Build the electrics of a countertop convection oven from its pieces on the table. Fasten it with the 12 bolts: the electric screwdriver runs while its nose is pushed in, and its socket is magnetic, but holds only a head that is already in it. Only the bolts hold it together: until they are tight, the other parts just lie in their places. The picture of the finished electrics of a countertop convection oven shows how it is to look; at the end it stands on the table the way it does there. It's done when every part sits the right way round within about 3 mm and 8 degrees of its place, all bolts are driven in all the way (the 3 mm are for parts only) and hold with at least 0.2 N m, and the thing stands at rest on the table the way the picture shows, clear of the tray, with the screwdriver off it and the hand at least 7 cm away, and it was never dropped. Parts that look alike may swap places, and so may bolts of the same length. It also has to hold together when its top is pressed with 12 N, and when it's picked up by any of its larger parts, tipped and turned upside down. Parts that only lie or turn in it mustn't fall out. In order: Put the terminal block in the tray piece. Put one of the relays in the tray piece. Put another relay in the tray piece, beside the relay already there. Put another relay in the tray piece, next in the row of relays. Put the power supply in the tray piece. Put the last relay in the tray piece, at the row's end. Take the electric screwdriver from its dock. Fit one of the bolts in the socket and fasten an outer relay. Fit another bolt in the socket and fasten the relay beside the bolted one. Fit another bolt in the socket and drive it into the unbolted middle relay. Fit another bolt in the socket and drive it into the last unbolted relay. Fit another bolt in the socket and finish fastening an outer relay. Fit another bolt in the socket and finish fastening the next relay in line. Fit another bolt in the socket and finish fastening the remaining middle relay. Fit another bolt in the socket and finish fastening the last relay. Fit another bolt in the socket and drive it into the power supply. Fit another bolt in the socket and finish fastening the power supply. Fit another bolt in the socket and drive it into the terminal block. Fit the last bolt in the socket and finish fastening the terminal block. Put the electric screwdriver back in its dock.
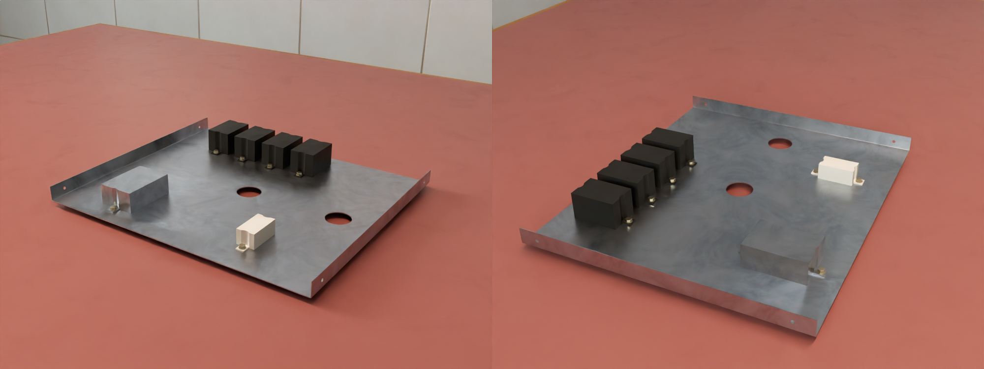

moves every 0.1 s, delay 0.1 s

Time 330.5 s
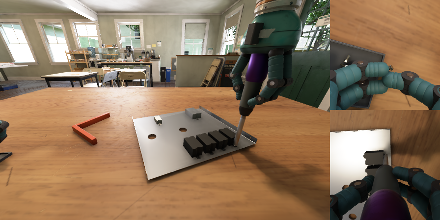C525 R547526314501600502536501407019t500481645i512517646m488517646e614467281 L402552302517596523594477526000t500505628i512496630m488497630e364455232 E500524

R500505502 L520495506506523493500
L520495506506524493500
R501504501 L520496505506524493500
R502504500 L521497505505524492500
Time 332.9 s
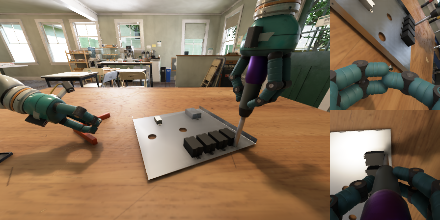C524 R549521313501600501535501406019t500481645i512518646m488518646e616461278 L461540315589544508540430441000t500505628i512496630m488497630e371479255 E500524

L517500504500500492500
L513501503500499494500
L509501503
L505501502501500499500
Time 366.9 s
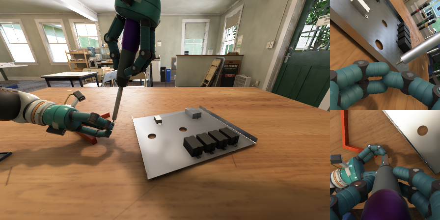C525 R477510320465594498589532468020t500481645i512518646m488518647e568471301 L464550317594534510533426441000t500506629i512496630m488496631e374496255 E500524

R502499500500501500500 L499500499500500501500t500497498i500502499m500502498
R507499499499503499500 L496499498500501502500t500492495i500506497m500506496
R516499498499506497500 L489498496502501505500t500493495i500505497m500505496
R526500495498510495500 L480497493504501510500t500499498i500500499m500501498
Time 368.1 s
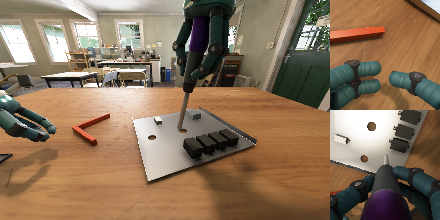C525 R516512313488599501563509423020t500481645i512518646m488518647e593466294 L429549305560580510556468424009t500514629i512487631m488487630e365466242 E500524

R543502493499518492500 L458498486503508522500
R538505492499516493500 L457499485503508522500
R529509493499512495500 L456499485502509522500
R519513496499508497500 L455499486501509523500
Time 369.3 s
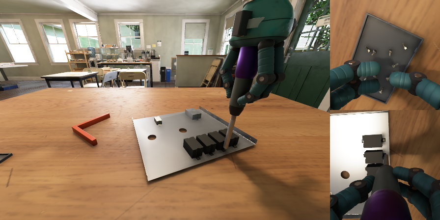C525 R538523310501600502537501407019t500481645i512518646m488518647e609468285 L389549291497600508541508409010t500514629i512487631m488487630e364452228 E500524

hold
hold
hold
hold
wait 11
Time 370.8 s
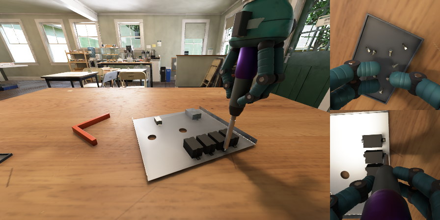C525 R538523310501600502537501407019t500481645i512518646m488518647e609468285 L389549291497600508541508409010t500514629i512487631m488487630e364452228 E500524

hold
hold
hold
hold
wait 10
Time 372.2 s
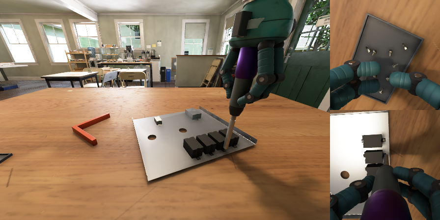C525 R538523310501600502537501407019t500481645i512518646m488518647e609468285 L389549291497600508541508409010t500514629i512487631m488487630e364452228 E500524

hold
hold
hold
hold
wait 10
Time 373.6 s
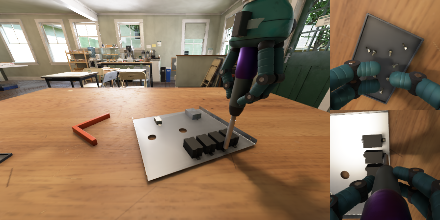C525 R538523310501600502537501407019t500481645i512518646m488518647e609468285 L389549291497600508541508409010t500514629i512487631m488487630e364452228 E500524

hold
hold
R499498501 L500501500
R499498503 L500503500500501500500
R499498504 L500507500500502500500
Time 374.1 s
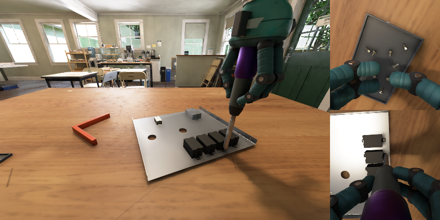C525 R538523310501600502537501407019t500481645i512518646m488518647e609468285 L389550291497600508541508409010t500514629i512487631m488487630e364452228 E500524

R499500503 L501512500500503500500
R500501502 L503516501500504500500t500499500i500501500m500501500
L503518501500504500500
R500501500 L503517501500503500500
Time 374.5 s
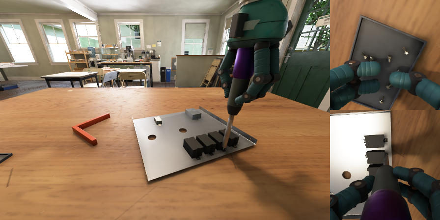C525 R538523311501600502537501407019t500481645i512518646m488518647e608468285 L390555291497600507536508407009t500513629i512487631m488488630e364455230 E500524

Rt500531483 L502513501500502500500
R499501500 L500509501
R500501500 L500506500500501500500
R500501500 L500504499
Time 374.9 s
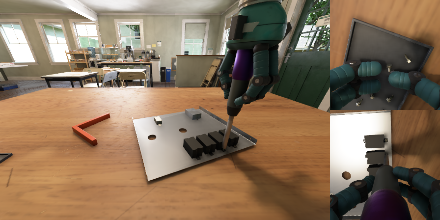C525 R538524311501600502537501407019t500481645i512518646m488518647e608468285 L390561292498600507534508406008t500513629i512488631m488488630e364459233 E500524

R500501499
hold
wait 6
L500501500
L500502500
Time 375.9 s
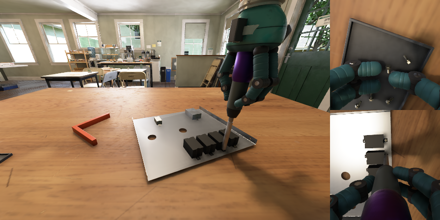C525 R538525311501600502537501407019t500481645i512518646m488518647e608469285 L390561291498600507533508406008t500513629i512488631m488488630e364459233 E500524

L501503500
L501503500
L500502500
L500502500
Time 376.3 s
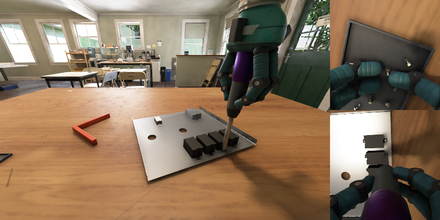C525 R538525311501600502537501407019t500481645i512518646m488518647e608469285 L390562291498600507533508406008t500513629i512488631m488488630e364460234 E500524

L500503500
L500503499
L500500500
Lt500501501
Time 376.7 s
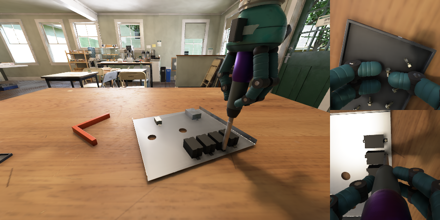C525 R538525311501600502537501407019t500481645i512518646m488518647e608469285 L390563292498600507533508406007t500512629i512488631m488488630e364460234 E500524

hold
Lt500501501
hold
Lt500501501
hold
L499500499t500502501
hold
L499501499
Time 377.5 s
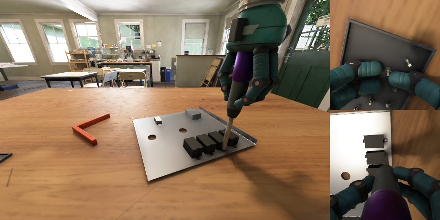C525 R538525311501600502537501407019t500481645i512518646m488518647e608469285 L390563291498600507533508406008t500513630i512488631m488488630e364460234 E500524

L500501499
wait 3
Lt500499501i500502500m500501500
Lt500495500i500505500m500505500
Li500505500
L499501500501500500500t500496500i500505500m500505500
Lt500496500i500504500m500505500
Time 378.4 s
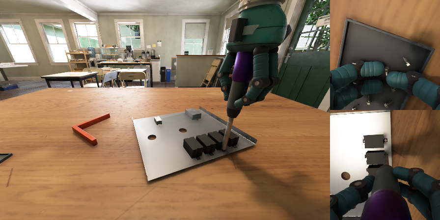C525 R538525311501600502537501407019t500481645i512518646m488518647e608469285 L390563291498600507533507406001t500509629i512492631m488491630e364460234 E500524

L500500500t500501500i500501499m500499500
Lm500499500
hold
Lt500499500i500501500m500501500
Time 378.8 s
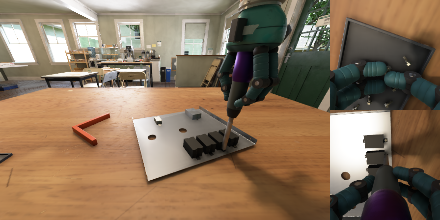C525 R538525311501600502537501407019t500481645i512518646m488518647e608469285 L390563291498600508533508406000t500509629i512494630m488493630e364460233 E500524

Lt500499500
hold
hold
hold
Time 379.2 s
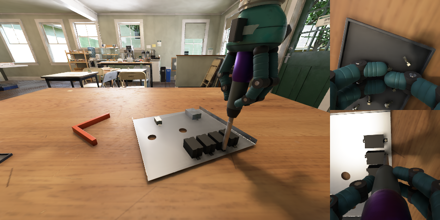C525 R538525311501600502537501407019t500481645i512518646m488518647e608469285 L390563291498600508533508406000t500508629i512494630m488494630e364460233 E500524

hold
hold
hold
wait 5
Lt500498499i500502499m500502499
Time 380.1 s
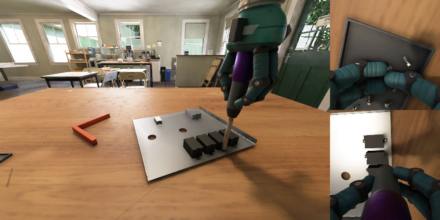C525 R538525311501600502537501407019t500481645i512518646m488518647e608469285 L390563291498600508533508406000t500508629i512494630m488494630e364460233 E500524

Li500503499
L500499500t500498499
L500497500t500498499i500502499m500502499
L500494500
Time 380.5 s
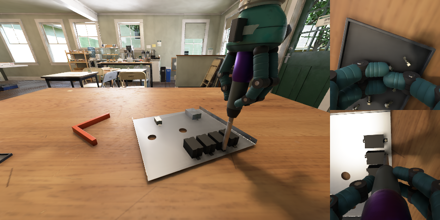C525 R538525311501600502537501407019t500481645i512518646m488518647e608469285 L390563291498600508533508406000t500507628i512496630m488495630e364460233 E500524

L500493500
L500491500
L500490499
L500493499
